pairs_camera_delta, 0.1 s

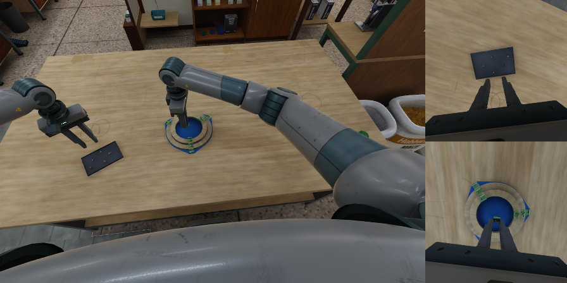R -122 -81 784, 0 51 86, -5 86 -51, 19. L -493 1 724, -1 51 86, -82 49 -30, 34. Camera 702, 0 -50 -86

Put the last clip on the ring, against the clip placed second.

R: position x=-27 y=-30 z=+27 rotation rx=+0.9 ry=+7.4 rz=+12.5 grip=-9 | L: position x=+0 y=+0 z=+0
